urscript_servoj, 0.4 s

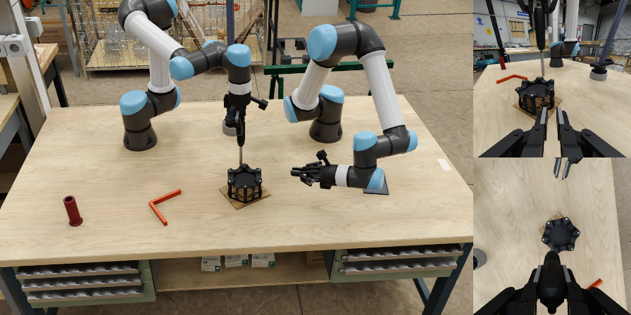R joints 37 5 93 99 90 -39, 400 7 287, -1 1 -100, 97 -25 -1, 28. L joints -14 27 105 61 46 13, 478 213 131, -49 -84 -24, -86 50 -2, 13. Camera 1720 -78 1168, -79 4 -61, 6 100 -1
servoj([0.6495, 0.0955, 1.6265, 1.7239, 1.5679, -0.6725]) # right
rq_move(172) # right
servoj([-0.2452, 0.4696, 1.8284, 1.0653, 0.7965, 0.2214]) # left
rq_move(215) # left

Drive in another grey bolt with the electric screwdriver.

servoj([0.5570, 0.1346, 1.5881, 1.7245, 1.5714, -0.7643]) # right
rq_move(214) # right
